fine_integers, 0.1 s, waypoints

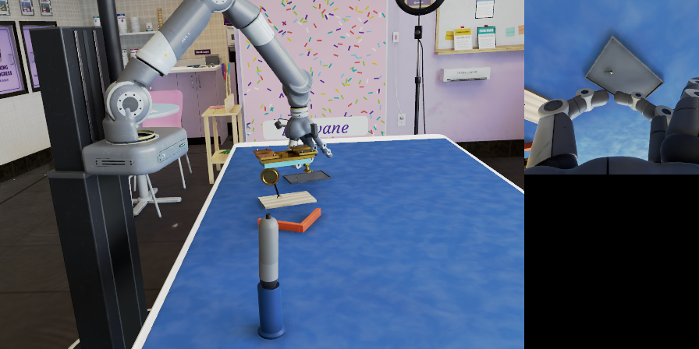R 478 366 54, 2 4 -100, 44 90 4, 7, tips 0 -16 158, 30 123 158, 0 14 160, -30 122 160. Base. Camera 780 -1210 504, -26 92 -28, 96 26 -6
47766,36636,5436,7052,30513,638,716,0,-1635,15774,3034,12338,15824,0,1411,15977,-3035,12166,15971,0,0,0

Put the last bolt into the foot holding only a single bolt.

47083,36869,5036,-2200,31378,548,737,0,-1656,15792,3034,12442,15674,0,1420,15970,-3034,12587,15553,0,8,0
